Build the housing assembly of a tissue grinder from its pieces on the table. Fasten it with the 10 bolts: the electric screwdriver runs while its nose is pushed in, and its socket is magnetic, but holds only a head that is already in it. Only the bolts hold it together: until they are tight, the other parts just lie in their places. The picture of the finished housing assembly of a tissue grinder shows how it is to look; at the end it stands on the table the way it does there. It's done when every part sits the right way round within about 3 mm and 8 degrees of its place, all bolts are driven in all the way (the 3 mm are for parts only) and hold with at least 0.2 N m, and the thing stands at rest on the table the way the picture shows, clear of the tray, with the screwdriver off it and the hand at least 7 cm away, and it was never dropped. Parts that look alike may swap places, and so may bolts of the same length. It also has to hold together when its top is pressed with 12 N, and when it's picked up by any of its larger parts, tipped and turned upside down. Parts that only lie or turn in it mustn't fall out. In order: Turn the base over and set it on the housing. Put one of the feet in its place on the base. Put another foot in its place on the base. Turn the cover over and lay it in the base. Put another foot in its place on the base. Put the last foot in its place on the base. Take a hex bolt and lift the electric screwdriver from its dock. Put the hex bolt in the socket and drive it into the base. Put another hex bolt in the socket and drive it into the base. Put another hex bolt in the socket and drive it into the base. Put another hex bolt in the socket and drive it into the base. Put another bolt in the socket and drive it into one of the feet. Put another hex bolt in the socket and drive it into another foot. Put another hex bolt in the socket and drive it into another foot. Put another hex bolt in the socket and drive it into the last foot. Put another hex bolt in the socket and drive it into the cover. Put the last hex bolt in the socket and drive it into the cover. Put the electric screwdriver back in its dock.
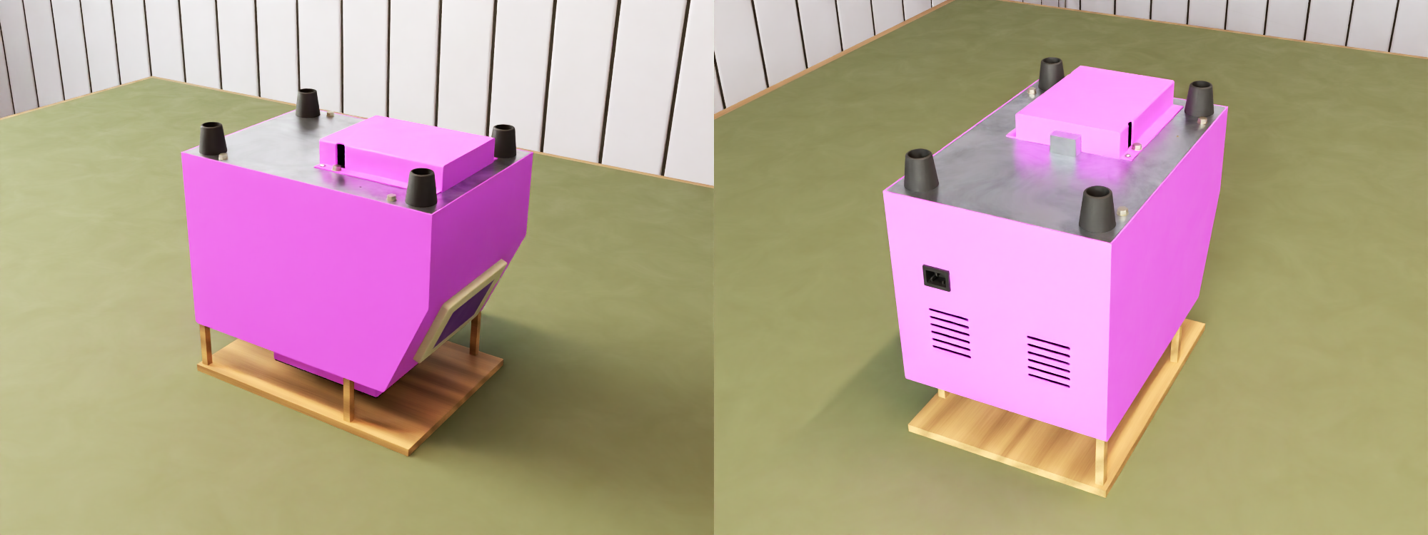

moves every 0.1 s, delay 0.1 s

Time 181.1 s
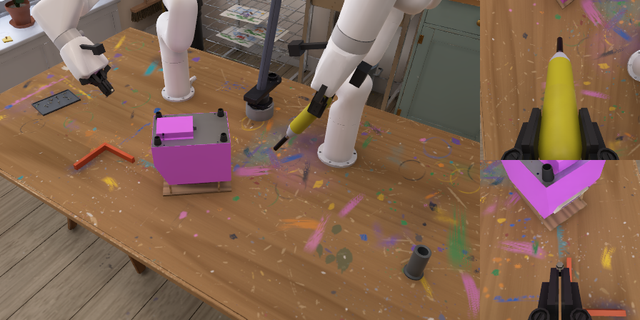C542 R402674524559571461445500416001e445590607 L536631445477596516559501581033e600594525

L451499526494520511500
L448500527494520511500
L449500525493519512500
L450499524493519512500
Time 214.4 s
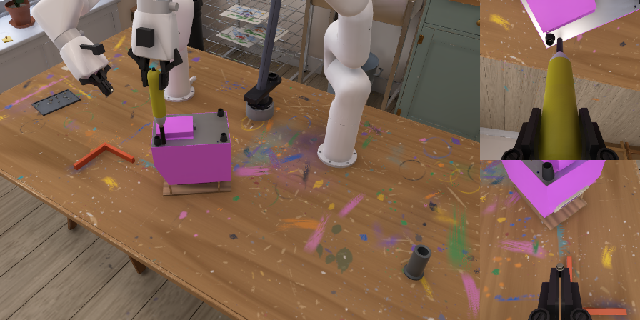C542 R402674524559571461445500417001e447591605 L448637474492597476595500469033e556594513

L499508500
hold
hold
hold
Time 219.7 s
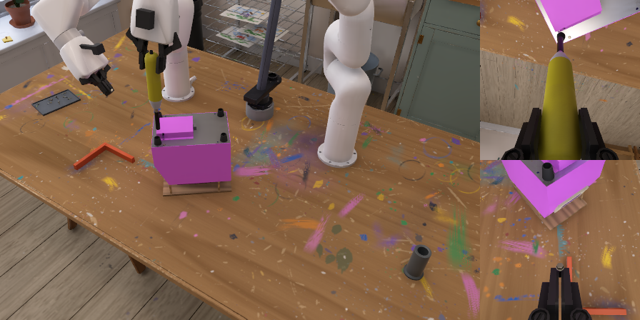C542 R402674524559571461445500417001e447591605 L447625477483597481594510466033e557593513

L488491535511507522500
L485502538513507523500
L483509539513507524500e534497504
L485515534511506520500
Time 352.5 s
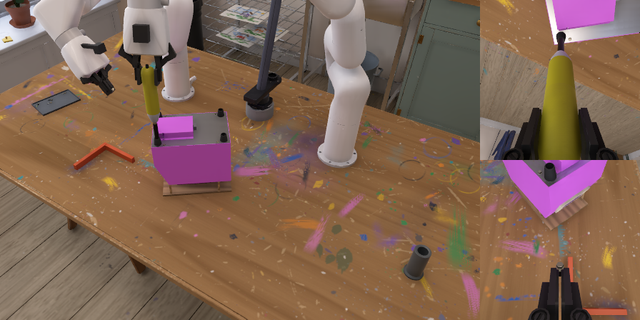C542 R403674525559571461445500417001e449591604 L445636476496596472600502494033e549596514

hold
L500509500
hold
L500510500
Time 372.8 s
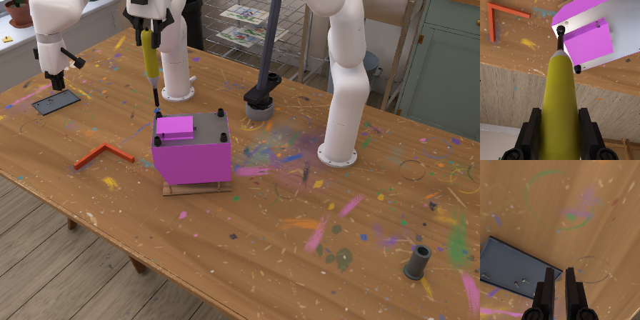C542 R341702575491599491484490402010e434591604 L441626504490596474595501468033e549596519

R465525533506494513500
R467526528506494511500
R470526525505495510500
R475523521504496508500
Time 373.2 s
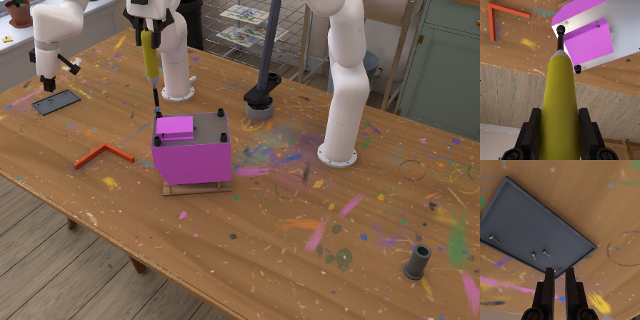C542 R328711587477597497493495400010e423592607 L441626504490596474595501468033e549596519

R481519518503497506500
R486514511
R492509506
hold
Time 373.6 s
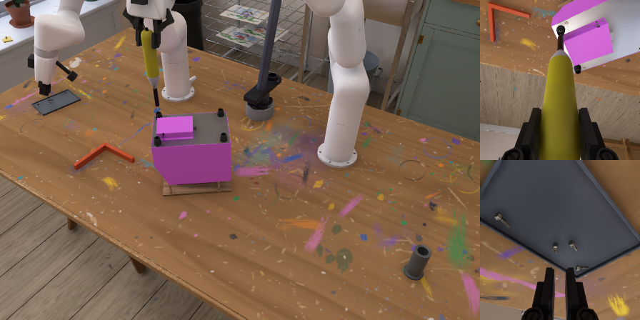C542 R320720594470595500498500400010e412596610 L441626504490596474595501468033e549596519

hold
hold
R500500500
hold
hold
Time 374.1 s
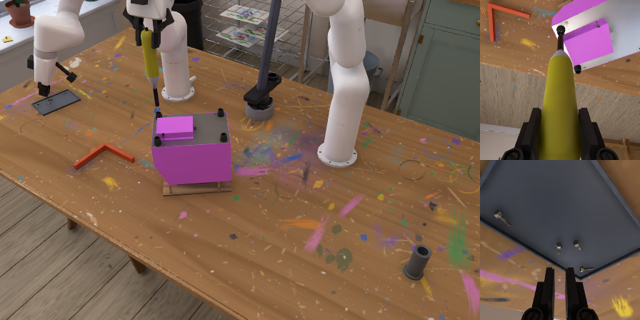C542 R319721595469595500498499400010e410596610 L441626504490596474595501468033e549596519

hold
hold
hold
hold
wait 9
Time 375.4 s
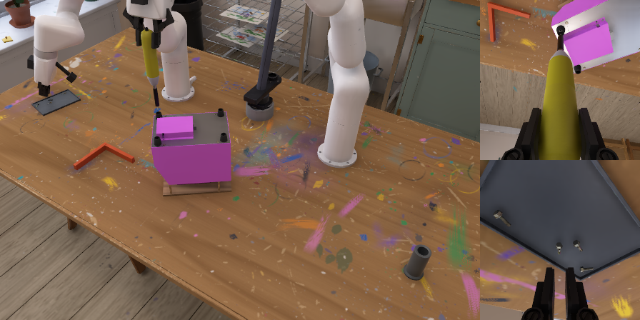C542 R319721595469595500498499400010e410596610 L441626504490596474595501468033e549596519

hold
hold
hold
hold
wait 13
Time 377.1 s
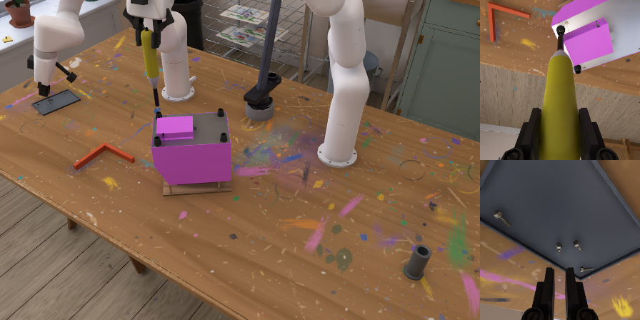C542 R319721595469595500498499400010e410596610 L441626504490596474595501468033e549596519

hold
hold
hold
hold
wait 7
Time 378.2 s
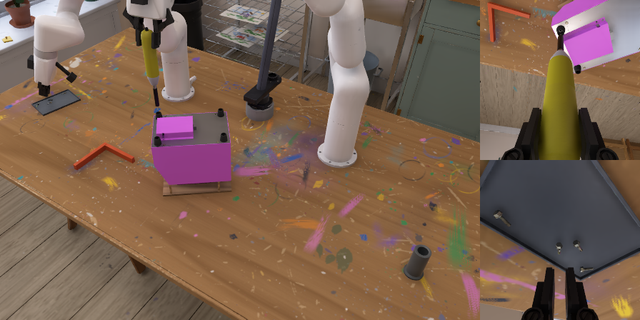C542 R319721595469595500498499400010e410596610 L441626504490596474595501468033e549596519

hold
hold
hold
hold
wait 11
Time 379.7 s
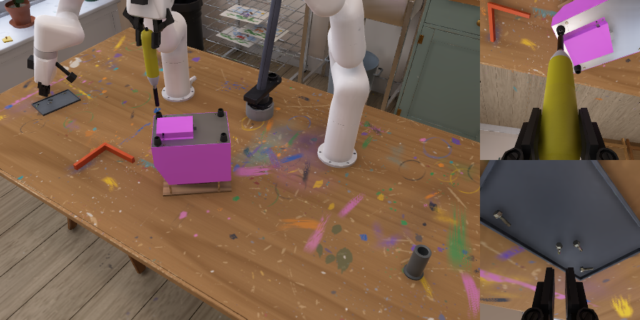C542 R319721595469595500498499400010e410596610 L441626504490596474595501468033e549596519

hold
hold
hold
hold
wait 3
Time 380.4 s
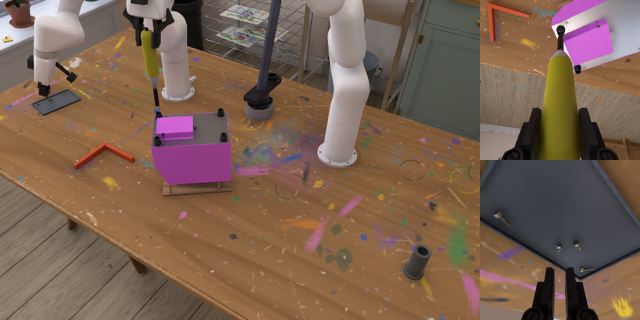C542 R319721595469595500498499400010e410596610 L441626504490596474595501468033e549596519

hold
hold
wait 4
R500501500 L501500500
R499503500 L501502500
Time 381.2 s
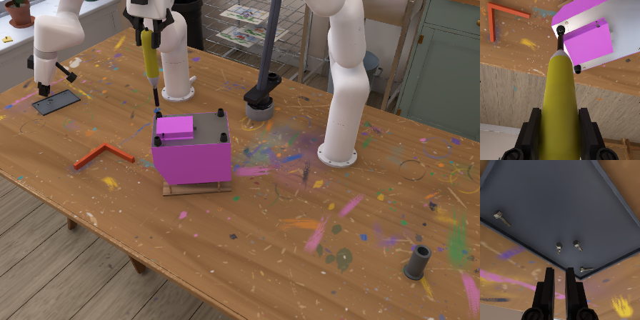C542 R319721595469595500498499400010e410596610 L441626504490596474595501468033e549596519

R499506500 L501504500
R499508500 L501507500
R499509500 L500509500
R500510501 L499509500
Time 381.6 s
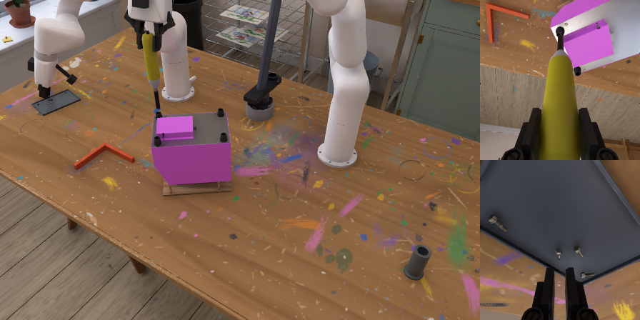C542 R319723595469595500498500400010e408597610 L441628504490596474595501468033e550596519

R501508500 L499507500
R501506499 L500505500
R501504500 L500504500
R500503501 L500503500
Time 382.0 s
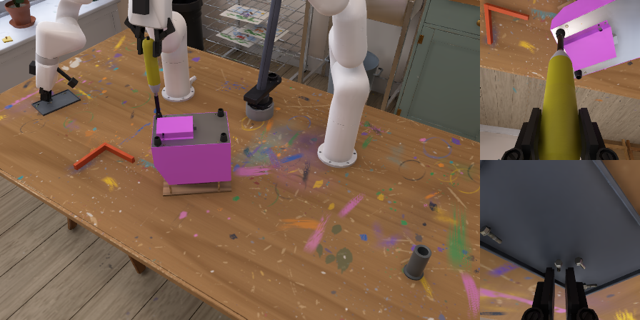C542 R319726594469595500498499400010e406599610 L441632504490596474595501469033e551595519

L500502500
hold
L500498500
R500501500501500500495
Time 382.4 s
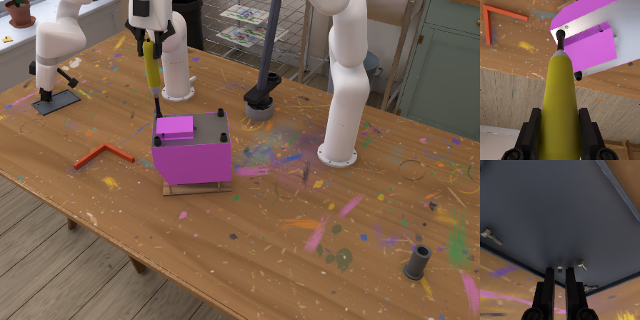C542 R319727595469595500498500400010e405599610 L441633504490596474595501468033e551595519

R500501500500500500495
R500501500500500500495 L500500501
R500501501500500500495
hold
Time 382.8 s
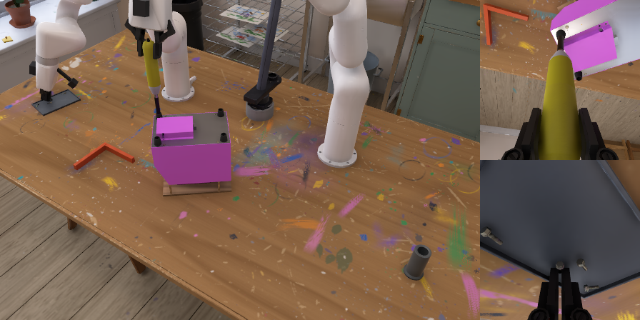C542 R319727595469595501498500400002e405599609 L441633504491596474595501468033e551595519

hold
hold
hold
hold
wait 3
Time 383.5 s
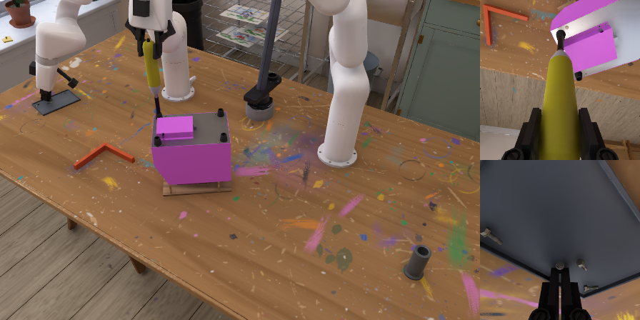C542 R319727595469595501498500400001e405599609 L441633504490596474595501468033e551595519

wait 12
R500499500 L501499500
R500497500
R500492500 L501500500
R500487500 L501501501
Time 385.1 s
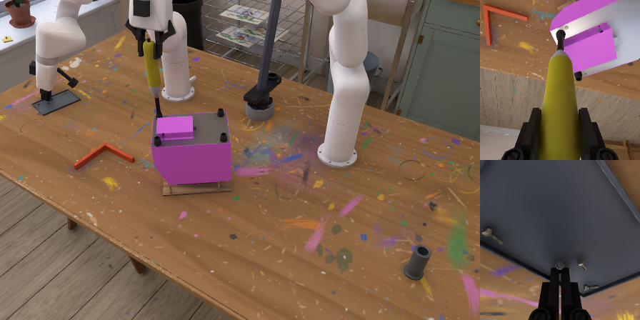C542 R319726595469595501498500400001e406599609 L441633504490596474595501468033e552595519

R503482498 L501502501
R507478495 L501502500
R512472489 L500502500
R519469485 L499502500
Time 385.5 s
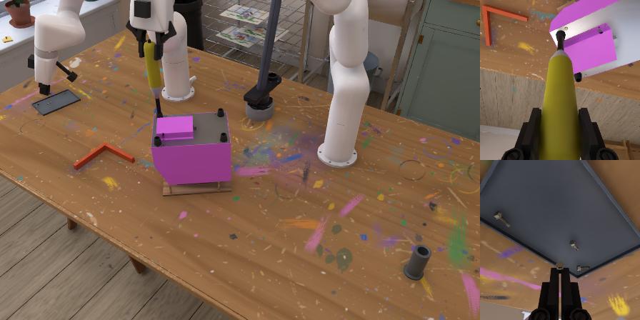C542 R321718593469595500498500400001e412596610 L442634504490596474595501468033e552595519

R525467478 L498502500
R529469474500500499500 L497502501
R535471470499501498500 L497502500
R537474470498502496500 L497502500
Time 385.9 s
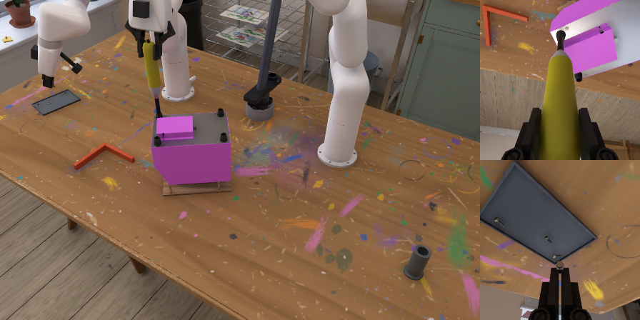C542 R332705584469595500498499400001e430591606 L441634504491596474595500469033e551595519

R538478469497504494500e544501493 L498500500
R537480468495506491500
R537483468494507488500
R537482466493508485500
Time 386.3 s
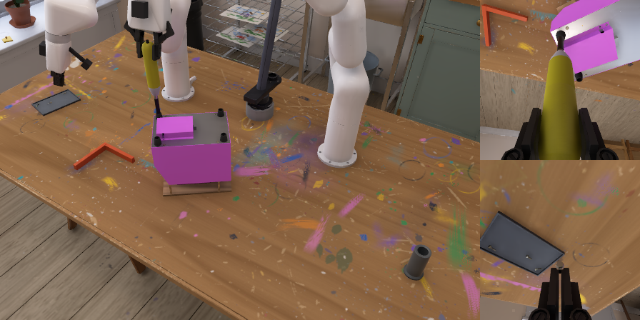C542 R349695570480598496490494401001e451591604 L441634504492596474595500468033e550596519

R539482465492509483500
R539481465492510483500
R539482466493510482500e506501501
R540483465493510481500
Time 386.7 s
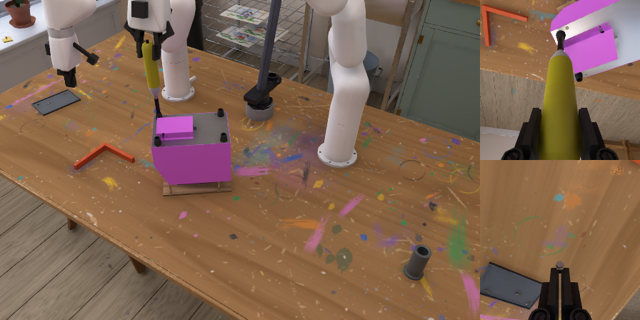C542 R364689557498599488476488404001e456592605 L441634504492596474595500468033e550596519

R539483465494510481500
R538484465495510482500
R540483464496510481500
R540484465496509481500
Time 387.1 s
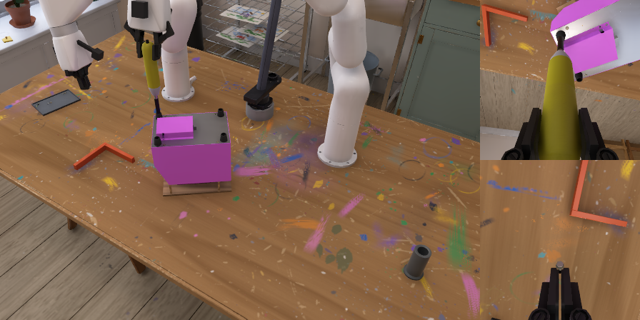C542 R383681541523595479458490410001e457592606 L441634504492596474595500468033e550596519

R539485466496508482500e496499498
R537487468497508484500
R531489473498507487500
R523491481499504490500
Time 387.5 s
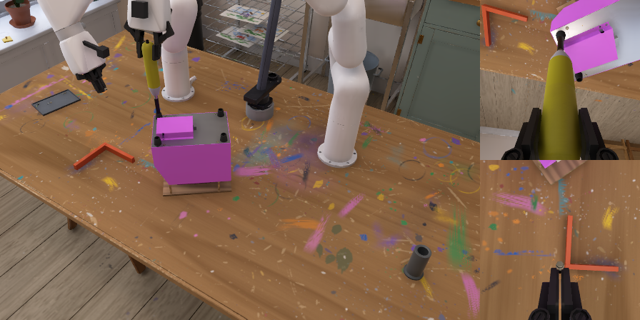C542 R398675528540587472447497415001e456592606 L441634504492596474595500468033e550596519

R515493487499503493500
R509496492
R503499496
R501500499500500499500
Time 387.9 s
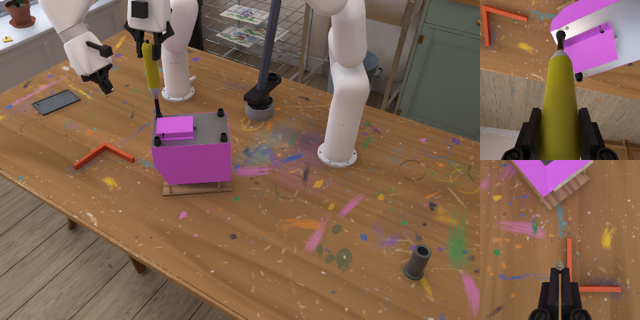C542 R402673525545584470445499417001e456592606 L441634504492596474595500468033e550596519

hold
hold
hold
hold
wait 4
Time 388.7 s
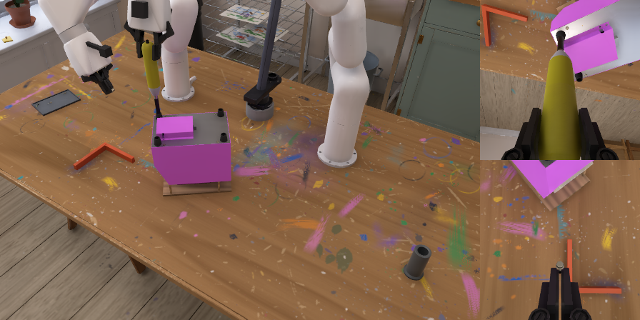C542 R402673525545584470445500417001e455592606 L441634504492596474595500468033e550596519

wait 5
L500501499
L501502499
L502502500
L501504500
L501506500
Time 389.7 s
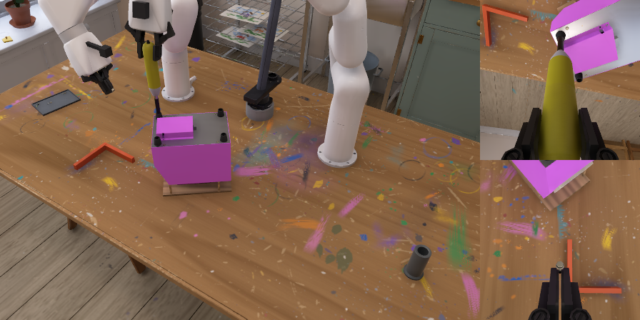C542 R402673525545584470445500417001e455592606 L441634504491596474595501468033e551595519

L501508499
L501508500
L500508500
hold
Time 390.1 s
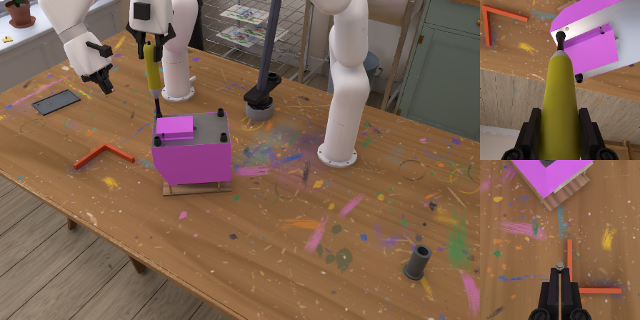C542 R402673525545584470445500417001e455592606 L441635504490596474595501468033e552595519

hold
L500508500
hold
hold
